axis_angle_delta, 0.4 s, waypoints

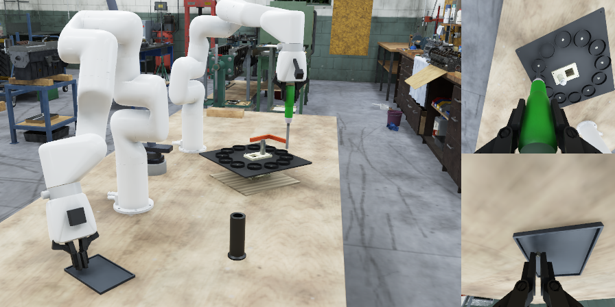R 95 -721 37, 30 -25 -92, 63 78 -1, 6. L 508 38 326, 1 0 -100, -93 -37 -1, 34. Camera 630 -1581 596, -19 94 -29, 98 21 2

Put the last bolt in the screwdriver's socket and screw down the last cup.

right position: 0.0 0.2 0.5; rotation: 0.05 0.08 1.00 28.3; gripper: 0.0
left position: 0.0 0.0 0.1; gripper: 0.0
